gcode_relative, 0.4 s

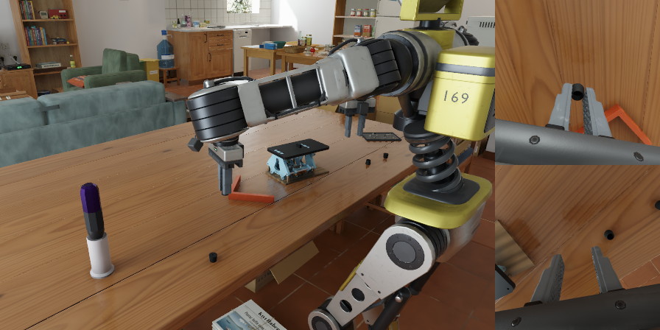R 334 -276 115, -1 0 -100, -47 -88 0, 36. L 362 297 91, 1 0 -100, 94 -34 0, 16. Base. Camera -296 889 520, 65 -66 -38, -71 -70 1

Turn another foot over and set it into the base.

T1 G91 G1 X-33.1 Y-82.5 Z-27.2 A0.5 B-0.2 C-6.6 S36.4
T2 G91 G1 X33.0 Y-84.9 Z13.4 A0.0 B0.0 C0.0 S10.7
